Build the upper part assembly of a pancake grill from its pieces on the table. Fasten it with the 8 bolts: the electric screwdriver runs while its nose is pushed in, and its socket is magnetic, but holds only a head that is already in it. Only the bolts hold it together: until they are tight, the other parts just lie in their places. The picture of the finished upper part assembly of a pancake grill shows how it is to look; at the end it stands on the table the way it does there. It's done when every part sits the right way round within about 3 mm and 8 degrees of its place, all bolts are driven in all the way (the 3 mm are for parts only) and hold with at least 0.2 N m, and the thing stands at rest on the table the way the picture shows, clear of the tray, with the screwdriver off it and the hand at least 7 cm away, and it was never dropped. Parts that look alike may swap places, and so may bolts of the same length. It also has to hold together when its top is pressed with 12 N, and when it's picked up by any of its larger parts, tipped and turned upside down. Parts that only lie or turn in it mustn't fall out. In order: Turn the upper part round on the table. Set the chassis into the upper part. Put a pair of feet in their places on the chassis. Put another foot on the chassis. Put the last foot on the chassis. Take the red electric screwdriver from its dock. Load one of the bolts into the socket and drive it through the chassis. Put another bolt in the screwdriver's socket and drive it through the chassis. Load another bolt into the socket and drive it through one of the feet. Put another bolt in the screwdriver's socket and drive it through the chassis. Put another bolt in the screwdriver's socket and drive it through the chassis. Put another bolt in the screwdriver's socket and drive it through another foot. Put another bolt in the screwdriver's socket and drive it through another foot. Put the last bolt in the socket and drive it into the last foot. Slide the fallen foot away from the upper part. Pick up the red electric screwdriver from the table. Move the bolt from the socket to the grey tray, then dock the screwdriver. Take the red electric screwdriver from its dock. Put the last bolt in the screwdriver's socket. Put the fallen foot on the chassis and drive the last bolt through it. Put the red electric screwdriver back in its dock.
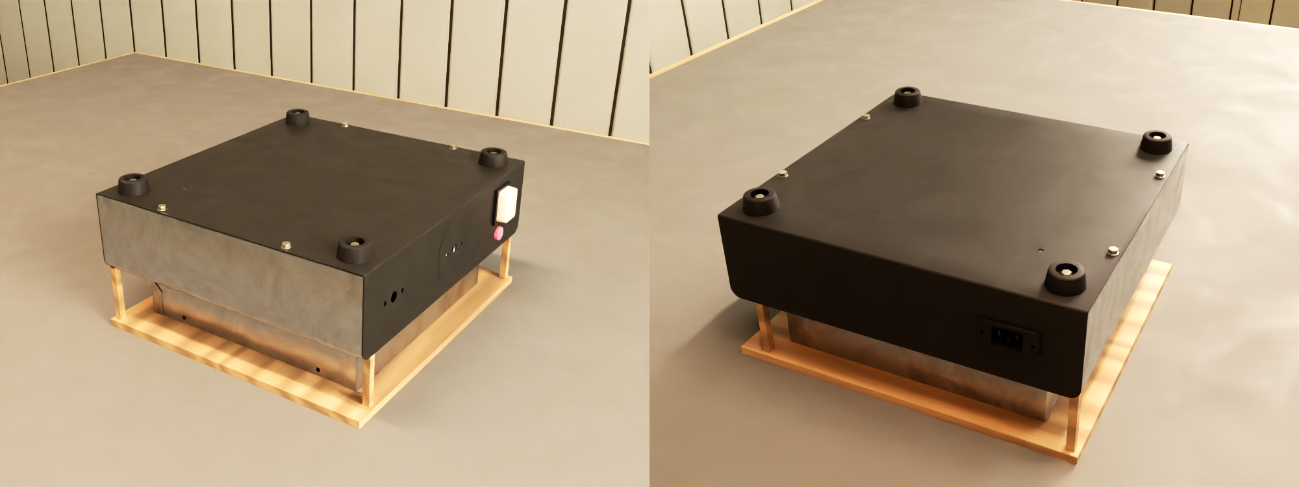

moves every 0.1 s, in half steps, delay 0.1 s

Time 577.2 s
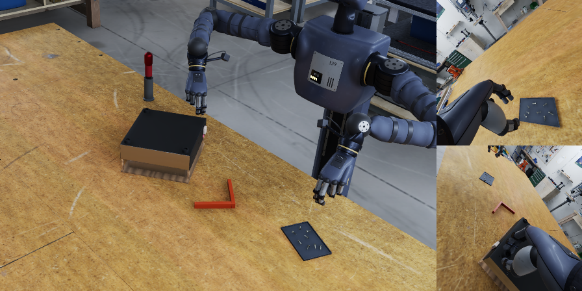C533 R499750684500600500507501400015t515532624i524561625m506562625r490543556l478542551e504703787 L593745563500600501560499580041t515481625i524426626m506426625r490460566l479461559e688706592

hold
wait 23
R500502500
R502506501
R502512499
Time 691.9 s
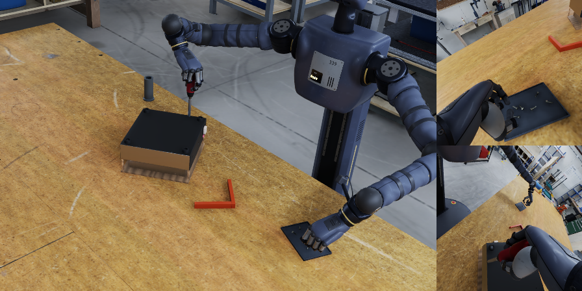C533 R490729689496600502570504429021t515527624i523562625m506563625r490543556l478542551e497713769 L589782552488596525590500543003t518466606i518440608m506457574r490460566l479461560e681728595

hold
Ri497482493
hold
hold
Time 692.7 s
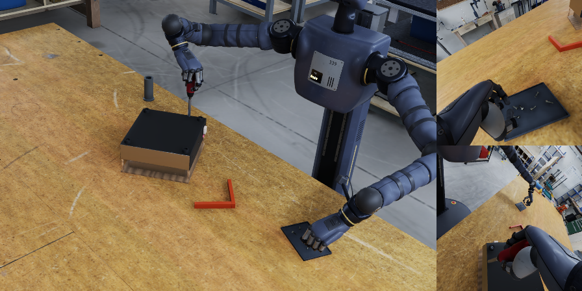C533 R490729689496600502570504429021t514527624i523562625m506563625r490543556l478542551e497713769 L589782552488596525590500543003t518466606i518440608m506457574r490460566l479461560e681728595

hold
hold
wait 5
R500502500
R500500500
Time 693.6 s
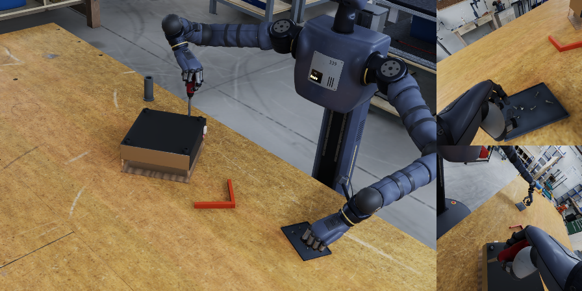C533 R490729689496600502570504429021t514527624i523562625m506563625r490543556l478542551e497713769 L589782552488596525590500543003t518466606i518440608m506457574r490460566l479461560e681728595

R500498500
R500496500
hold
R500498500
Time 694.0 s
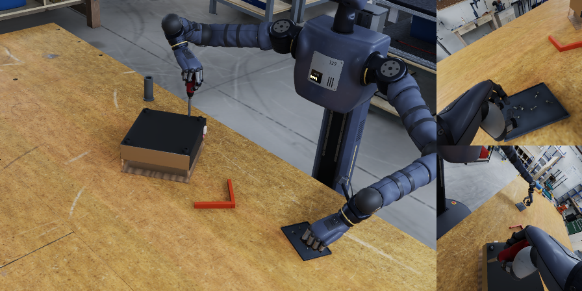C533 R490729689497600502570504429021t514527624i523562625m506563625r490543556l478542551e497713769 L589782552488596525590500543003t518466606i518440608m506457574r490460566l479461560e681728595

R500502500
R500504500
R500506500
R500508500
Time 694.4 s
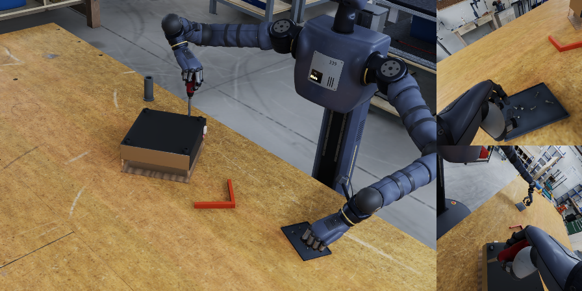C533 R490729689497600502570504429021t514527624i523562625m506563625r490543556l478542551e497713769 L589782552488596525590500543003t518466606i518440608m506457574r490460566l479461560e681728595

R498508499
hold
hold
hold
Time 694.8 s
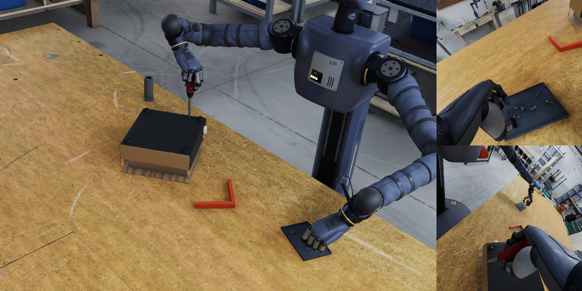C533 R490729689497600502570504429021t512527624i523562625m506563625r490543556l478542551e497713769 L589782552488596525590500543003t518466606i518440608m506457574r490460566l479461560e681728595

Ri498485494
R499506498t510537485i498486495
hold
Rt508537484i497485494
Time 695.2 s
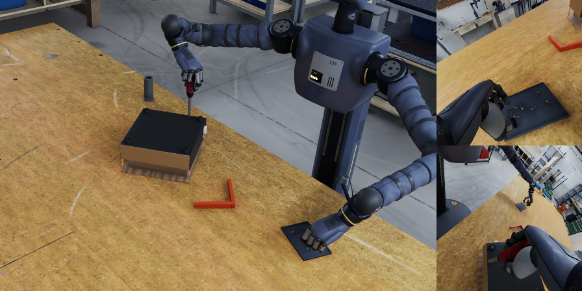C533 R490729689497600502570504429021t512526624i524561625m506563625r490543556l478542551e497713769 L589782552488596525590500543003t518466606i518440608m506457574r490460566l479461560e681728595

Rm499484493
Rt514537485i497487495
hold
Ri498484494
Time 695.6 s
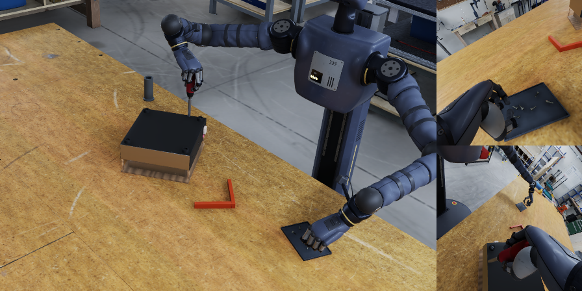C533 R490729689497600502570504429021t513526624i523561625m507563625r490543556l478542551e497713769 L589782552488596525590500543003t518466606i518440608m506457574r490460566l479461560e681728595

hold
Rt507537484
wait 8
Rt507537484
hold
hold
hold
hold
hold
Ri496483493
Rt508537484
hold
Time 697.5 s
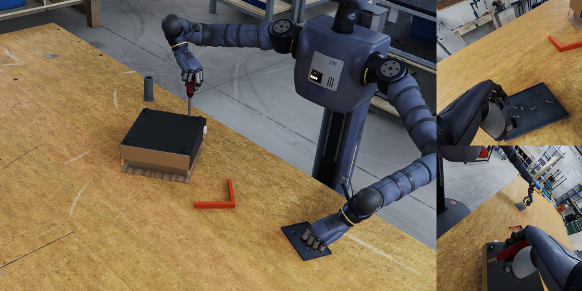C533 R490729689496600502570504429021t515526624i525561625m507563625r490543556l478542551e497713769 L589782552488596525590500543003t518466606i518440608m506457574r490460566l479461560e681728595

hold
hold
hold
hold
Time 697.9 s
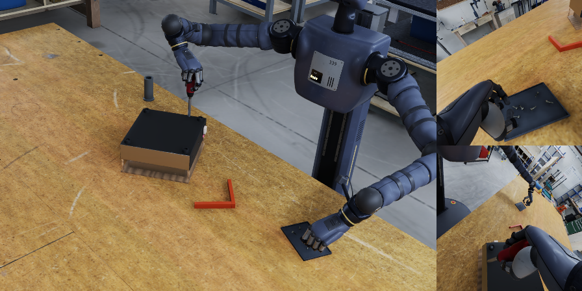C533 R490729689496600502570504429021t516526624i524561625m507563625r490543556l478542551e497713769 L589782552488596525590500543003t518466606i518440608m506457574r490460566l479461560e681728595

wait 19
Rt507537484
hold
hold
Ri496484494
hold
hold
hold
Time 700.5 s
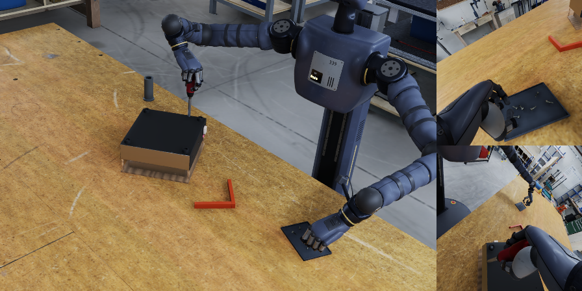C533 R490729689496600502570504429021t516526624i523562625m506563625r490543556l478542551e497713769 L589782552488596525590500543003t518466606i518440608m506457574r490460566l479461560e681728595

Rt506537484
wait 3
Rt505537484
hold
hold
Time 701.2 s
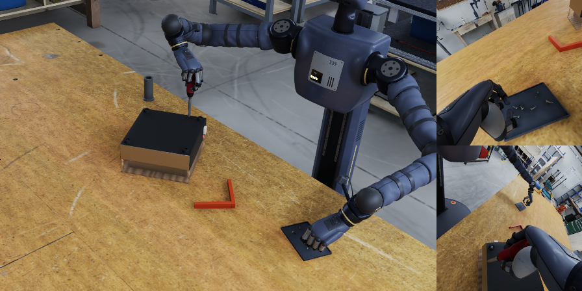C533 R490729689496600502570504429021t516526624i523562625m506562625r490543556l478542551e497713769 L589782552488596525590500543003t518466606i518440608m506457574r490460566l479461560e681728595

Ri498483494
hold
hold
Rt505537484
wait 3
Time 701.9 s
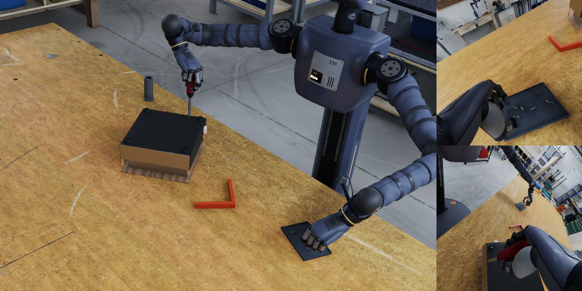C533 R490729689496600502570504429021t516526624i523562625m506563625r490543556l478542551e497713769 L589782552488596525590500543003t518466606i518440608m506457574r490460566l479461560e681728595

hold
Rt504537484
hold
hold
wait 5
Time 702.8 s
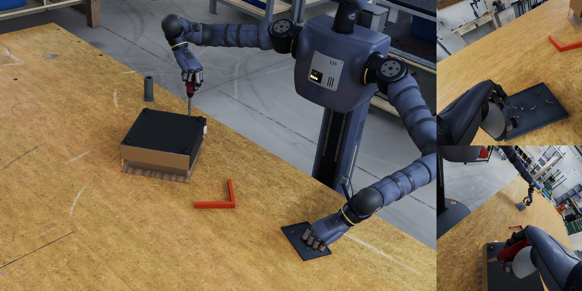C533 R490729689497600502570504429021t515526624i523562625m506563625r490543556l478542551e497713769 L589782552488596525590500543003t518466606i518440608m506457574r490460566l479461560e681728595

Ri498484494
hold
hold
Rm499485493
hold
hold
hold
hold
hold
hold
hold
hold
hold
hold
hold
hold
hold
hold
hold
Rt504537484
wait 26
Rt504536485m499486494
R500504500t503532488i498487495m500488495
R500502500t503528490i498488496m500490496
Rt503526491i498490496m500491496
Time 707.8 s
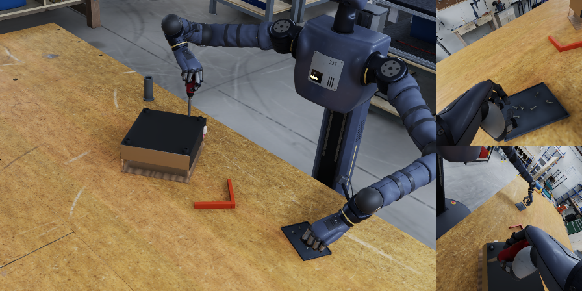C533 R490729689497600502570504429021t515526624i524562625m506563625r490543556l478542551e497713769 L589782552488596525590500543003t518466606i518440608m506457574r490460566l479461560e681728595

Rt502524492i498491497m500491497
Rm500492497
hold
hold
Rt502523492
Rt502523493
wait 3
R500502500
R500500500
R500500500
hold
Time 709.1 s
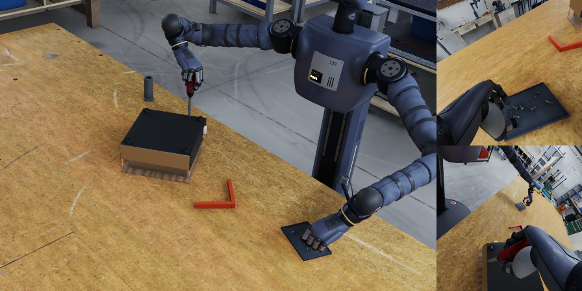C533 R490729689497600502570504429022t515526624i524562625m506563625r490543556l478542551e497713769 L589782552488596525590500543003t518466606i518440608m506457574r490460566l479461560e681728595

hold
hold
hold
hold
hold
hold
hold
hold
hold
hold
Rt503523493
hold
hold
hold
hold
hold
Ri499491498
hold
hold
Ri498491497
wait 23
Rm499491496
hold
hold
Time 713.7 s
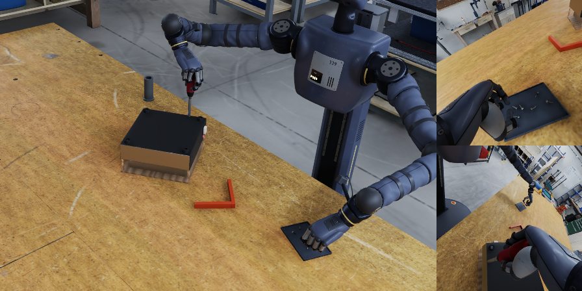C533 R490729689497600502570504429022t515526624i524562625m506563625r490543556l478542551e497713769 L589782552488596525590500543003t518466606i518440608m506457574r490460566l479461560e681728595

hold
hold
hold
hold
hold
hold
hold
hold
Rm500492497
hold
hold
hold
hold
Rt502523493
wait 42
Rt501523493
L499502502
L499502504498504499500
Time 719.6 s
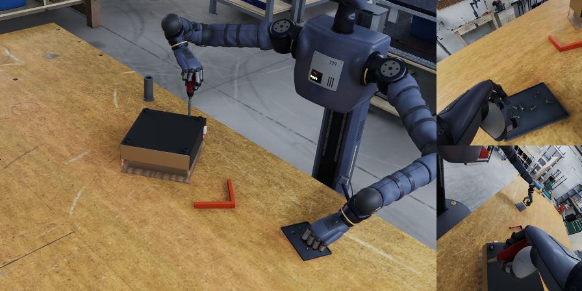C533 R490729689497600502570504429022t515526624i524562625m505563625r490543556l478542551e497713769 L589782552488596525590500543003t518466606i518440608m506457574r490460566l479461560e681728595

L495500509496510499500
L492498514492516500500
L488498520490522499500
Ri498490497 L487500525488528499500e493496496
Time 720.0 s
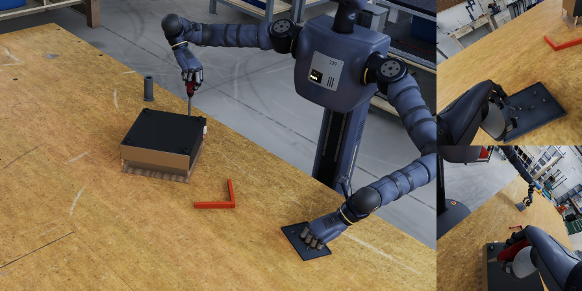C533 R490729689497600502570504429022t514526624i524562625m505563625r490543556l478542551e497713769 L588782554490597523593501537003t518466606i518440608m506457574r490460566l479461560e681728595

L486498527488530499500
Rt502523493 L486496527486532498500
L486498529486532498500
L486500529486532498500
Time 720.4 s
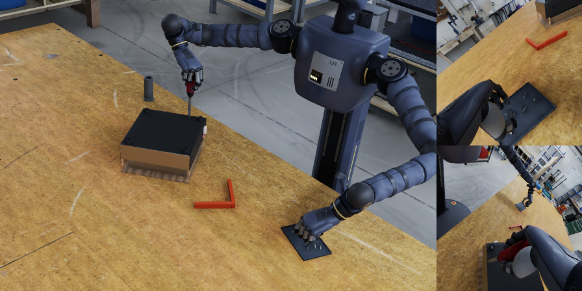C533 R490729689497600502570504429022t514526624i524562625m505563625r490543556l478542551e497713769 L585782559495599515599503516003t518466606i518440608m506457574r490460566l479461560e679728594

L486500529486532498500
L486500527488530499500
L487502525490528497500
L488502522490522497500
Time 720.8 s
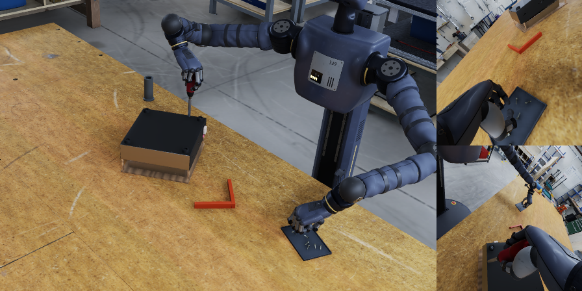C533 R490729689497600502570504429022t514526624i524562625m505563625r490543556l478542551e497713769 L582782565499600506600502492003t518466606i518440608m506457574r490460566l479461560e676728594

L491500516494516500500
L495500509496510501500
hold
hold
